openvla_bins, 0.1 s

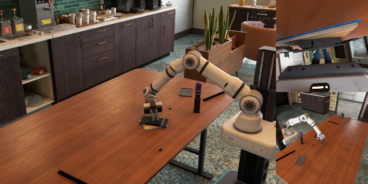R 105 167 1897, 15 72 -68, 99 -12 8, 13. Base. Camera 930, 0 -92 -39

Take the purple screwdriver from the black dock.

128 127 128 128 128 128 30 128 128 128
